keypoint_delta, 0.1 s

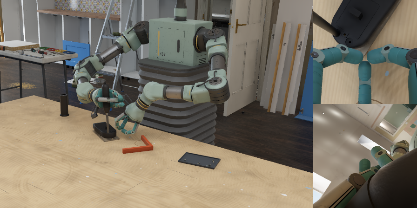R -148 494 1656, 69 -7 -72, 72 0 69, 23, tips 0 27 135, 13 12 155, -12 7 154. L -141 647 1722, -58 80 13, 4 -13 99, 7, tips 0 12 133, 10 -6 133, -10 -6 133. Base. Camera 689, 1 29 96, 100 -3 0

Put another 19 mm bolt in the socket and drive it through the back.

R483515520491454502498454508t502509492i500497500m500496500 L500500500t500500500i500500500m500500500 B500500500
